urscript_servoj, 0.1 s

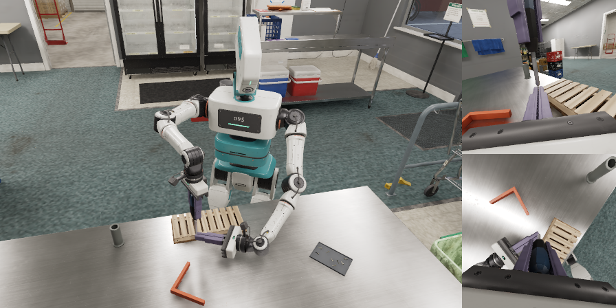R joints 100 8 -96 57 -79 92 89, 569 -51 196, 1 0 -100, -64 -77 -1, 30. L joints 53 13 -63 35 -36 69 -108, 571 -41 69, 0 -99 -13, -100 0 0, 2. Torso joints 325. Base. Camera 1360 302 1035, -80 -22 -55, -28 96 3
servoj([1.7489, 0.1383, -1.6723, 0.9954, -1.3822, 1.6007, 1.5507]) # right
rq_move(195) # right
servoj([0.9319, 0.2229, -1.0921, 0.6072, -0.6202, 1.2081, -1.8858]) # left
rq_move(252) # left
set_torso([0.325])
set_base([0.000, 0.000, 0.0000])

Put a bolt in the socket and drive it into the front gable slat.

servoj([1.7413, 0.1408, -1.6755, 0.9999, -1.3845, 1.5936, 1.5532]) # right
rq_move(255) # right
servoj([0.9310, 0.2238, -1.0893, 0.6103, -0.6150, 1.2096, -1.8873]) # left
rq_move(255) # left
set_base([0.000, 0.000, 0.0003])
